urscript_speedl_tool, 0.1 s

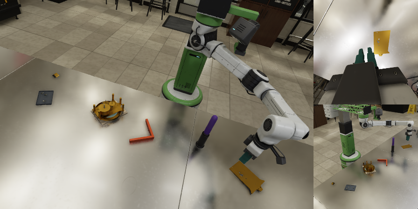R 496 667 448, -2 100 4, 75 -1 67, 13. Base. Camera 846, 12 68 73, 99 -17 0

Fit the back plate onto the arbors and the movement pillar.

speedl(in_tool([0.000, 0.000, 0.000, 0.00, 0.00, 0.00]), a=5)
rq_move(219)
set_base([0.020, 0.073, 0.00])
